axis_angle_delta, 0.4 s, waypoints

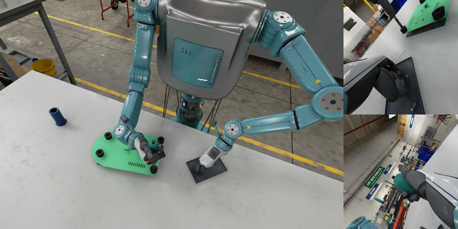R 510 49 976, -34 85 41, 93 38 0, 0, tips 64 96 78, 21 30 75, 5 29 62. L 421 177 759, 1 0 -100, -92 40 -1, 4, tips 18 -33 107, 18 -61 108, 7 -43 74. Base. Camera 790 129 1490, -61 -19 -77, -38 92 7

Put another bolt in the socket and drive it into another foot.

right position: 0.1 -0.1 -0.3; rotation: 0.93 0.36 -0.11 0.4; thumb: 0.0 0.0 0.2; index: 0.1 0.3 -1.0; middle: 0.0 0.5 -0.5
left position: 0.0 0.0 0.0; rotation: -0.46 -0.38 -0.80 0.1; gripper: 0.0; thumb: 0.0 -0.5 0.0; index: 0.1 0.7 0.0; middle: 0.0 0.0 0.0
